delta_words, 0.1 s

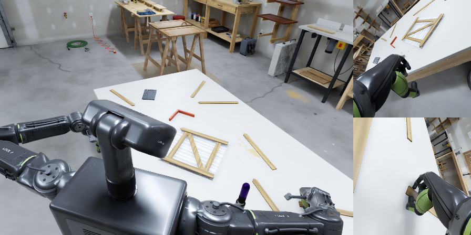R 627 943 631, 25 97 -6, 22 0 98, 12, tips 17 28 106, 18 66 107, 7 45 62, -10 43 56, -22 42 51. L -282 771 791, 0 100 0, -78 0 -63, 24, tips 16 -20 107, 16 -74 107, 6 -43 74, -10 -40 66, -21 -39 59. Base. Camera 942, 2 59 81, 100 -4 0

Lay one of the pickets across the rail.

R left 8 up 1 near 4 cw 8 close 12t500507498i501493498m500500500r500500500l501499501 L right 0t500500500i499500500m500500500r500500500l500500500 B500500500
